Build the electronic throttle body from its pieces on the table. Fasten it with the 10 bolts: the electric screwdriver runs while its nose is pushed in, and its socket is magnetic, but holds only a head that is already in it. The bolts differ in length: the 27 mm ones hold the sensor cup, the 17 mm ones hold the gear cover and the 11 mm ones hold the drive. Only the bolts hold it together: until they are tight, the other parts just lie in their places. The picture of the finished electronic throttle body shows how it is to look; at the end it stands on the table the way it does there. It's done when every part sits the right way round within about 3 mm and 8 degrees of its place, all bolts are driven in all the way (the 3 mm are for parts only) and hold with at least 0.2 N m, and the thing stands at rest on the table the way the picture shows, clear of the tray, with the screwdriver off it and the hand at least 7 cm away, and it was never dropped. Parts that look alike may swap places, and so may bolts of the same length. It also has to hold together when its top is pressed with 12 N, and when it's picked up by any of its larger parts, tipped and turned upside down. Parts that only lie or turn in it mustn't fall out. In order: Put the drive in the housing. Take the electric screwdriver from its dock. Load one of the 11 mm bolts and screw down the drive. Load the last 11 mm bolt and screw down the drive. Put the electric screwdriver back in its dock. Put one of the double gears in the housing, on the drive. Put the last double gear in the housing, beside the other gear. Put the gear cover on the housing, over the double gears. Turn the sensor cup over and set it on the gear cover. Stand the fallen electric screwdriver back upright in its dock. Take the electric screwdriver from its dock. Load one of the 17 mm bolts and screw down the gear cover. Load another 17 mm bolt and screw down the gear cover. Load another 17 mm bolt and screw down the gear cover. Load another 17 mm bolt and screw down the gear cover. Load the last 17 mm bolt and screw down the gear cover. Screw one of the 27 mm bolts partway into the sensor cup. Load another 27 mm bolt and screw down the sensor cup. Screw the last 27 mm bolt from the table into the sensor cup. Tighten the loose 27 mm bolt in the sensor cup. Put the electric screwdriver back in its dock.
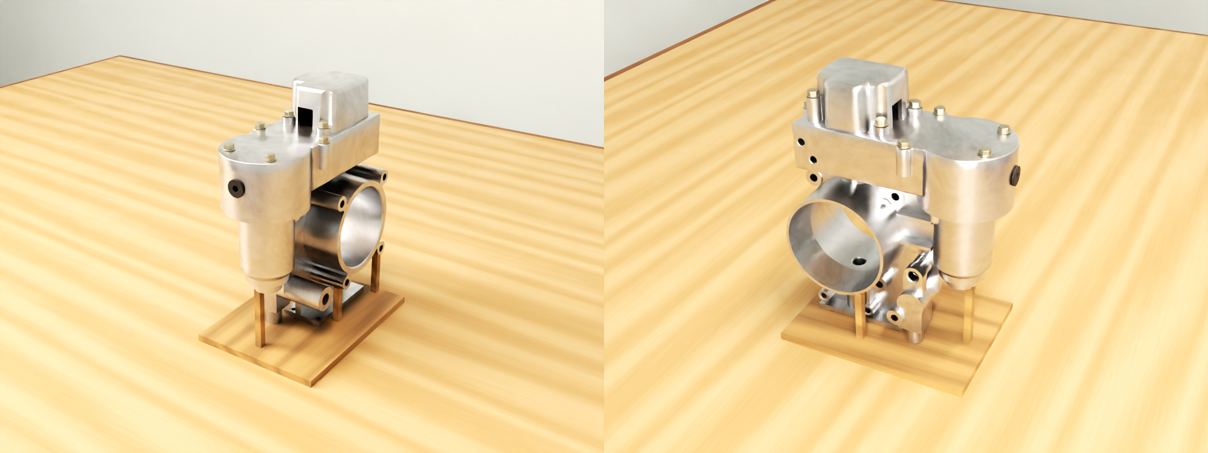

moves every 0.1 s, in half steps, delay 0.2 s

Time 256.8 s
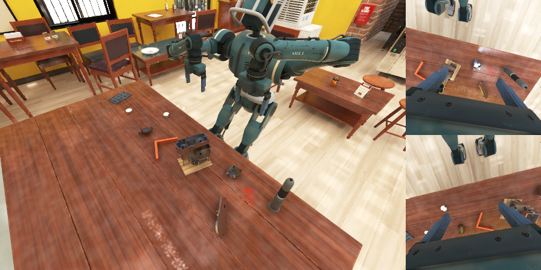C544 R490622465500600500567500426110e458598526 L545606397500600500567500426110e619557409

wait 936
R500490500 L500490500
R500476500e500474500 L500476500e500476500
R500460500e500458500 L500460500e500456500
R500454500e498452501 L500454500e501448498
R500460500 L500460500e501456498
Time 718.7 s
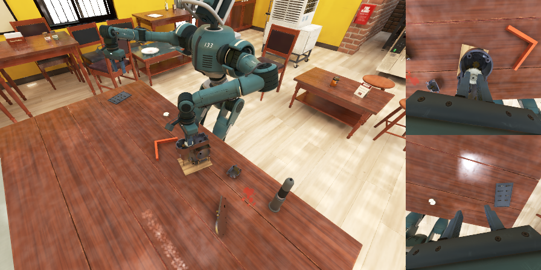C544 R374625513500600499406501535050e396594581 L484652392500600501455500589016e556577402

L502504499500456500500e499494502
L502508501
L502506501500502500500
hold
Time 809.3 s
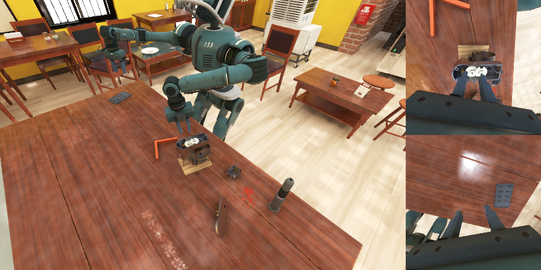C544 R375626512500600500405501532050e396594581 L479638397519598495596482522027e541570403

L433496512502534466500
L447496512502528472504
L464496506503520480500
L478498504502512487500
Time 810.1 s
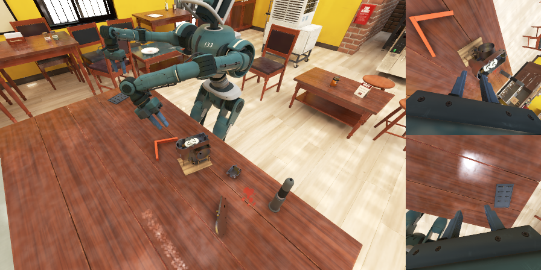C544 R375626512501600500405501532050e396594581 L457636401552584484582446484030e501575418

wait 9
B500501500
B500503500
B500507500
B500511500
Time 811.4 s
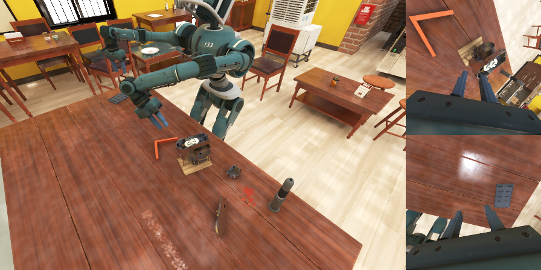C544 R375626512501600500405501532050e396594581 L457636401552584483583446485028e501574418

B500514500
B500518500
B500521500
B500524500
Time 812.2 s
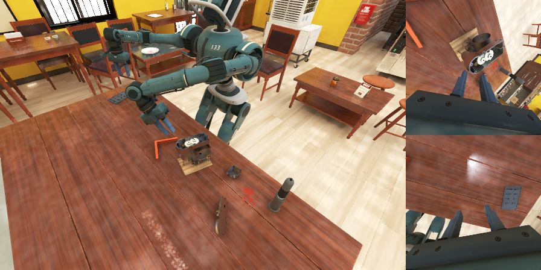C544 R385626502501600500405501532050e406594570 L466636390552584483582446485028e510574408

B501535499
B501537500
B500538500
B500539500
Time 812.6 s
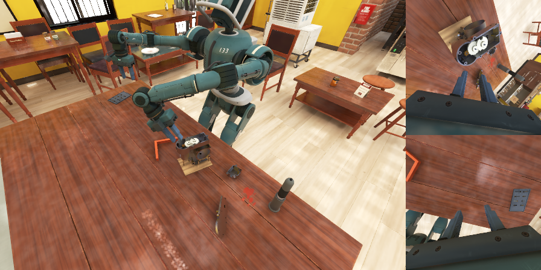C544 R394626491501600500405501532050e415594560 L476636380552584483582446484028e520574397

B500539500
B500539500
B500539500
B500539500
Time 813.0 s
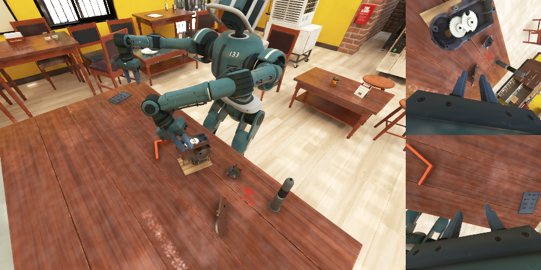C544 R405626479501600500405501532050e426594547 L487636367552584483582446484028e531574385

B500537500
B500536499
B500534499
B500532500
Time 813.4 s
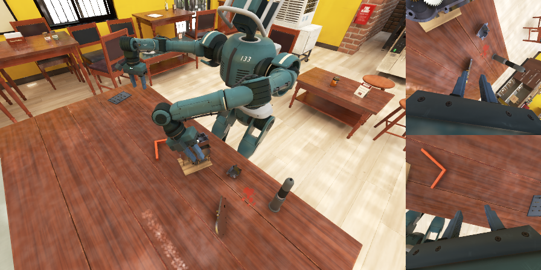C544 R417626466501600500405501532050e437594535 L498636355552584484583446484028e542574372

B501530500
B501528500
B500525500
B500521500
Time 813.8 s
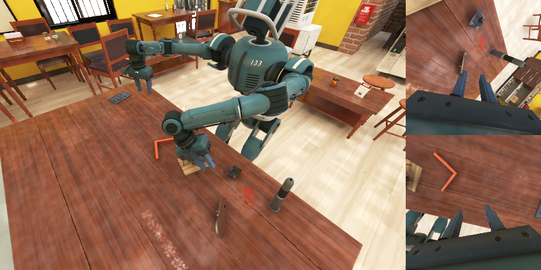C544 R426626456501600500405501532050e447594525 L507636344552584483583446484028e551574362

B500518500
B500515500
B500512500
B500508500
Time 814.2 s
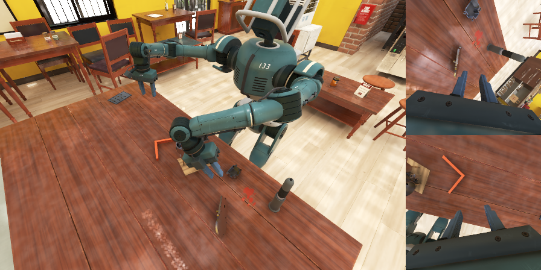C544 R432626449501600500405501532050e453594517 L513636337552584483583446484028e557574355

B500504500
hold
hold
hold
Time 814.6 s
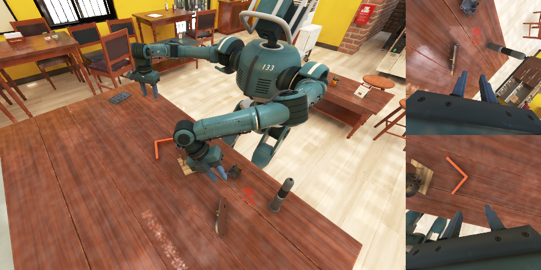C544 R435626446501600500405501532050e456594515 L516636334552584483582446484028e560574352

hold
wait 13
L500504500
L500510500
L502520499
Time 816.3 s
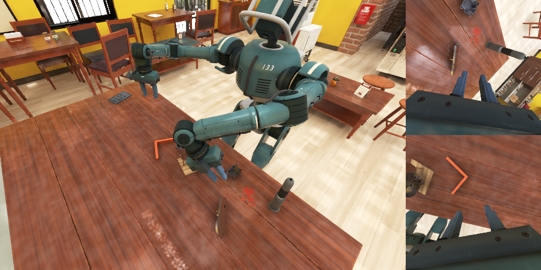C544 R434626446501600500405501532050e456594515 L516636335552584483582446484028e560574352

L502532499
L502546499
L499562498
L499576498
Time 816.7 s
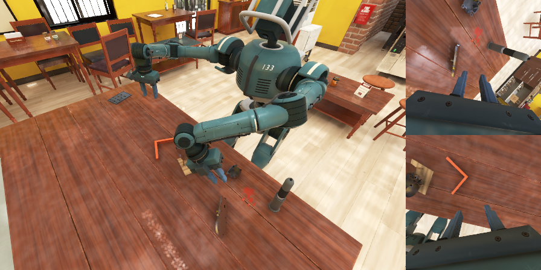C544 R435626446501600500405501532050e456594515 L516640334552584483582446484028e560577351

L500582500
L500580500
L502576499
L502568499
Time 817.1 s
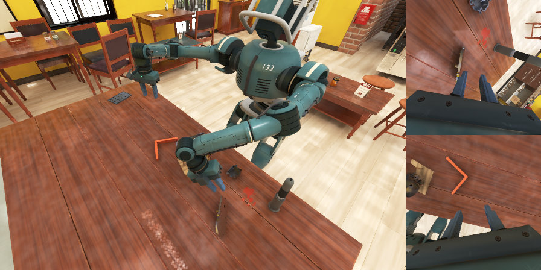C544 R434626446501600500405501532050e456594515 L516656334552584484582445484028e558585352

L500556500
L500542500
L498530499
L498516499
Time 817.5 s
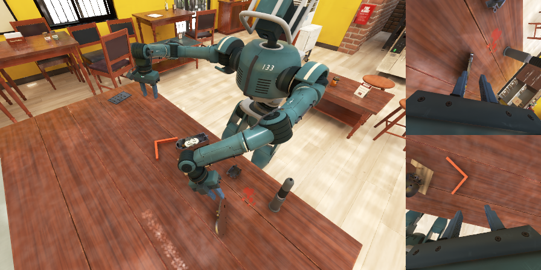C544 R435626446501600500405501532050e456594515 L516670334552584484582445484028e556594353

L500506500
hold
L500500500
hold
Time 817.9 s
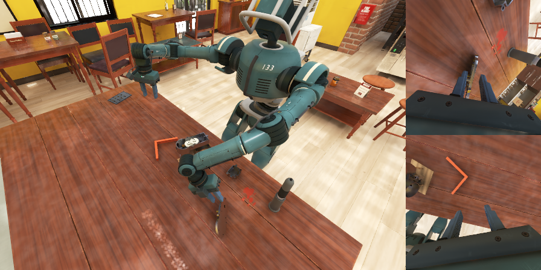C544 R434626446501600500405501532050e456594515 L516674334552584483582445484028e555597354

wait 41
L502502499
L504506499
L508512498
L513520496
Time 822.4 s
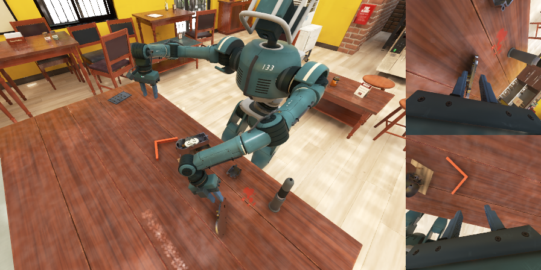C544 R434626446501600500405501532050e456594515 L516675334552584483582446484028e555597354

L517524495500498500503
L518526497
L514524498500500500492
L511518497
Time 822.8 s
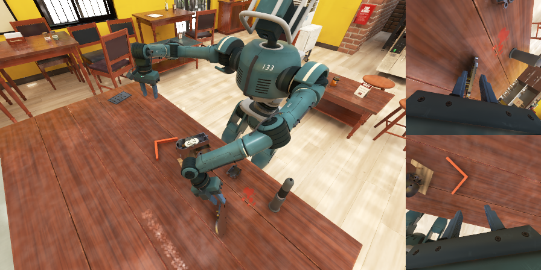C544 R435626446501600500405501532050e456594515 L519678333552584484583446485031e556599353

L509514495500500500496
L506510498
L504506499500500500478
hold
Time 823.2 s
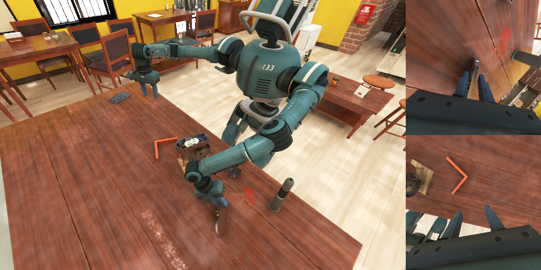C544 R435626446501600500405501532050e456594515 L521683333552584484583446485022e558601352

hold
hold
hold
hold
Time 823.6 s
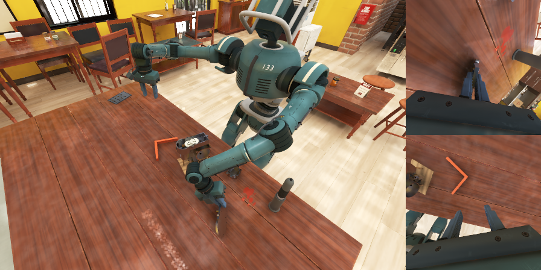C544 R435626446501600500405501532050e456594515 L522683332552584484582445485007e558601352

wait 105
R505500496498502499500 L500496500
R514500490496504499504 L500488500
R527498479493508496500 L498474501500498500500
R541496469488510495505 L499462502501496502500
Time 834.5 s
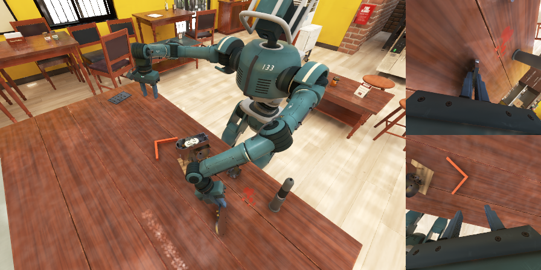C544 R435626446501600499406501533050e456594515 L522683332552584484582446485007e558601352

R554498459481514493500 L496446507500488506500
R568498448478520490509 L493432512500478513500e523446480
R576496440476522488500e498510494 L487420520500466521500
R580494432473522487506 L483414526500454527500e543440475
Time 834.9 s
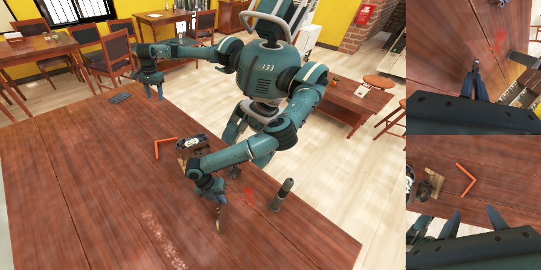C544 R443625440504599490408507540059e456595515 L521675333551585486584448488007e560596349

R580494432475522485500e497518484 L479410533503442530500
R578488433475522485500 L472402538505432532500
R578492433474522483500 L470400540510428533500
R577496435476520482500 L470402540513426530500
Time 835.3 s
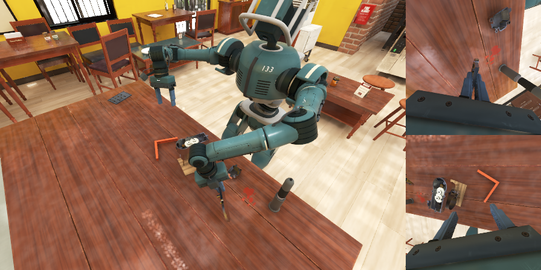C544 R460624426510595471418524551074e455598512 L518658339536593500592464517007e569582344

R568496440478518483500 L469402543518426526500
R559498447481516485500 L466410548522426525500
R548500457486512488500 L460426556527426521500
R538502468489508491500 L455444566532428516500
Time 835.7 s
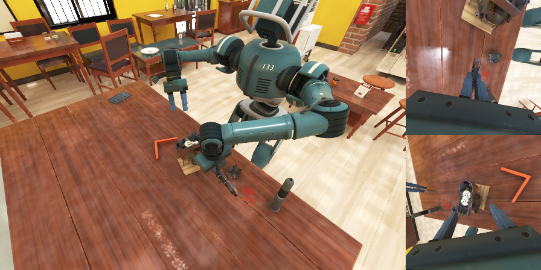C544 R476623412515587453430543557074e455601507 L512637348509597522576480562007e581573340

R523504480 L446464579539430513500
R512506490498502499500 L441478589543434512500
L438492592546436507500e501512498
R501502498 L436500594550440506500
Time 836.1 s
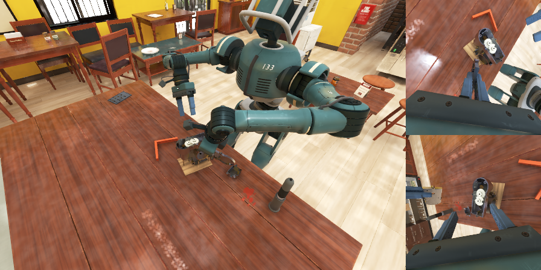C544 R484623405517582445437552558074e454604503 L502624362479589540538470587007e588572338

L439506589550444506500
L445508581551450504500
L456510569546458501500
L463510557538468501500
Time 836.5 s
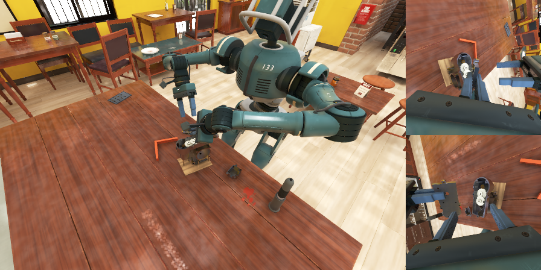C544 R485624404517582445437552558074e454604502 L488623381453570554502440580007e587575338

L475508541525478501500
L484506524517486501500
L493504511
hold
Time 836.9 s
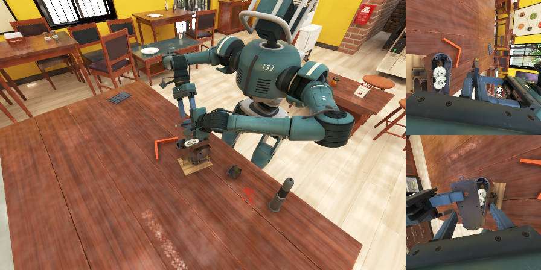C544 R485624404517582445437552558074e454604502 L480625394439554558484420558007e584580338

L500500500500500500500
L500500500
hold
hold
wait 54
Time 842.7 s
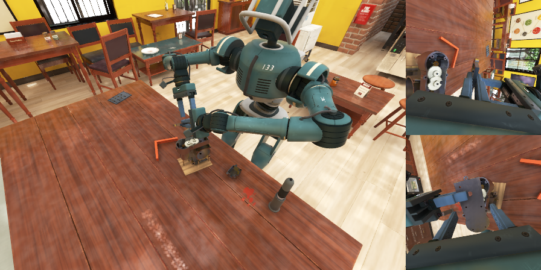C544 R485624404517582445437552558074e454604502 L479625395437552558483418555007e583580338

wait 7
R499504498498500499500
R500510494498500499503
R502514491497500497500
R502516487495498497495
R502516487
R503514491500500500493
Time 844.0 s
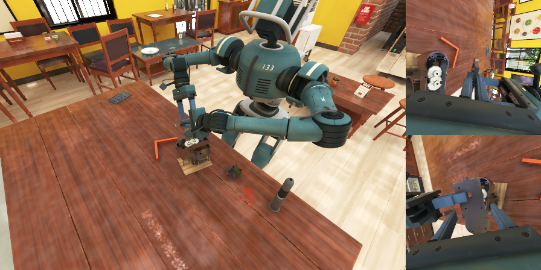C544 R485625403518581444438554557077e455605502 L479625395437552558483418555007e583580338

R504510493500500500500e499498496
R503508495500500500460
R501504498500500500460
R500502500500500500460
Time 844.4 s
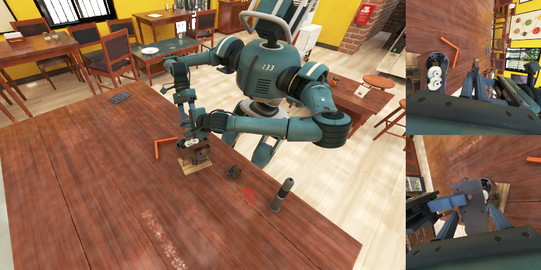C544 R485628401519580443438555556068e455607501 L479625395437552558483418555007e583580338

R500500500500500500490
R500500500500500500490
R500500500500500500490
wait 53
L500500500500500500514
hold
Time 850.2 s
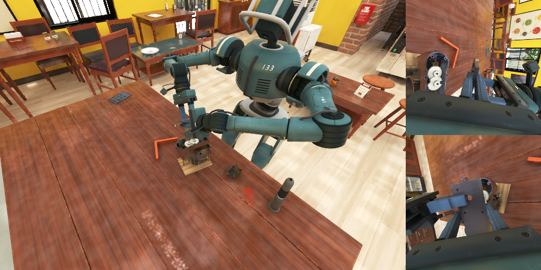C544 R485629400519579442438555555058e455607501 L479625395437552558483418555007e583581338

L500500500500500500508
hold
hold
hold
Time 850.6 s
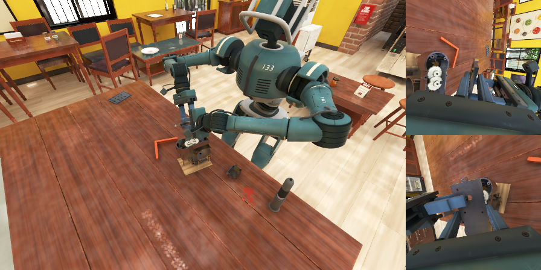C544 R485629400519580442438555556058e455607501 L479625395437552558483418555016e583581338

L501500502500500500508
hold
L500500500
hold
hold
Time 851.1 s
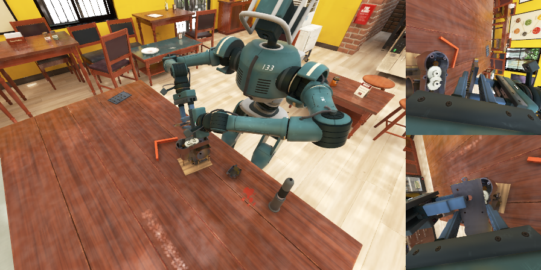C544 R485629400519580442438555556058e455607501 L479625395437552558483418555024e583580338

L502498499
L505496496
L512492490
L520486482
R502500499500498500500 L527480473
R502500501501496502500 L535476464497500497500
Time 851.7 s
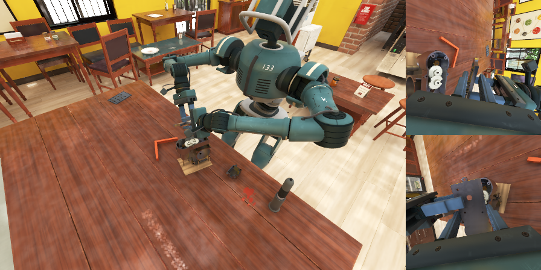C544 R485629400519580442438555555058e455607501 L481624394437552558483418555024e585580338

R502502501501488510500 L545480455494500493500
R500504500501476516500 L555486446490500488500e553470497
R500506500501464525500 L562494436485500484500
R501508502501452533500 L568498426481500479500
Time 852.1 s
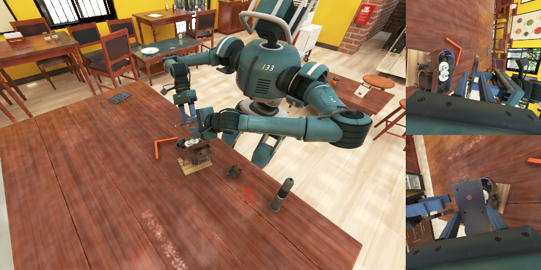C544 R486629400519580444434553553058e455606501 L488620387438554556481420557024e594578336

R501508502503442539500 L574508419477500473500
R499510502504434543500 L577512414474500470500
R501512502504430543500 L578514412472502469500
R499512502503430539500 L581514413472502469500e534476509
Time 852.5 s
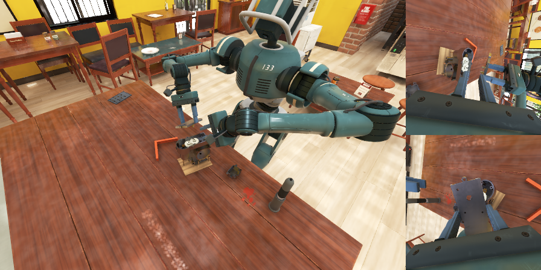C544 R486631401518585451410534527058e454605496 L502619371447570548470432566024e606571336

R501510502505426536500 L581514413472500471500
R501510502506426536500 L580514411472500471500
R501510502508424533500 L581514409474500468500e521484508
R499508502509424531500 L579512408474500468500
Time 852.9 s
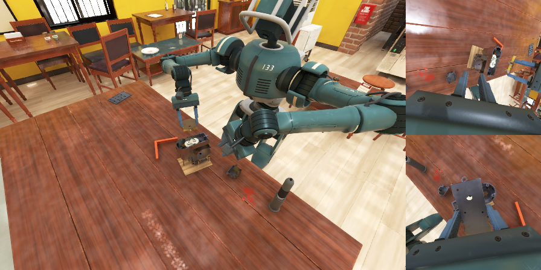C544 R485633401514592463403505476058e454603490 L519622353464587533458454578024e614567338

R501508502508424527500 L574508411472500471500e515502502
R501508502509422524500 L571508416473500473500
R501512502511422522500 L560506428478500475500
R500510500511420522500 L547504442482500480500
